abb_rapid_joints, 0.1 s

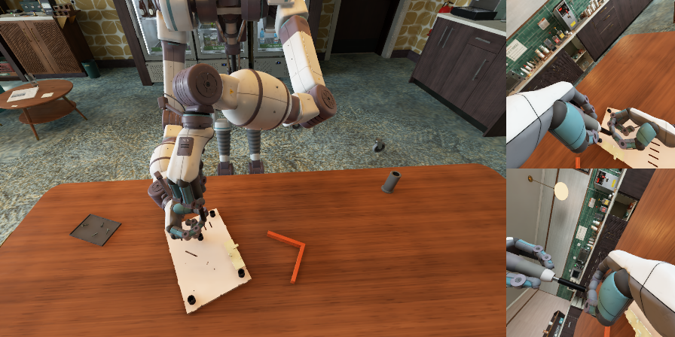R joints 19 11 -7 83 114 -32 0, 735 -85 933, 26 94 21, 97 -25 -7, 0, tips 26 50 133, 28 67 135, 9 55 79. L joints 64 11 -51 93 26 -94 35, 737 -86 1059, -4 10 -99, -96 27 7, 18, tips 22 -37 152, 34 -79 154, 9 -74 154. Torso joints 555. Base. Camera 1112 38 1487, -73 3 -68, 5 100 -2
T_ROB_R: MoveAbsJ [19.1,10.9,-7.5,82.7,114.1,-32.3,0.2], vmax, fine, tool0;
T_ROB_R: g_MoveTo 0.0;
T_ROB_R: Set_thumb [25.6,50.1,133.4];
T_ROB_R: Set_index [28.4,67.4,135.4];
T_ROB_R: Set_middle [8.5,55.5,78.9];
T_ROB_L: MoveAbsJ [64.2,11.2,-50.8,93.3,26.1,-94.3,35.4], vmax, fine, tool0;
T_ROB_L: g_MoveTo 18.4;
T_ROB_L: Set_thumb [21.7,-37.5,152.4];
T_ROB_L: Set_index [34.3,-79.1,154.3];
T_ROB_L: Set_middle [9.2,-73.6,154.5];
Set_torso [554.9];
Set_base [0.0,0.0,0.0];

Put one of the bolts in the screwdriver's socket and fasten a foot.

T_ROB_R: Set_thumb [25.6,48.0,133.4];
T_ROB_R: Set_index [28.4,68.9,135.4];
T_ROB_R: Set_middle [8.5,55.5,79.3];
T_ROB_L: MoveAbsJ [64.2,11.2,-50.8,93.4,26.1,-94.4,35.4], vmax, fine, tool0;
T_ROB_L: g_MoveTo 3.5;
T_ROB_L: Set_thumb [27.1,-69.6,140.4];
T_ROB_L: Set_index [30.1,-54.3,144.3];
T_ROB_L: Set_middle [8.9,-66.6,151.6];
Set_base [-0.1,0.0,0.0];
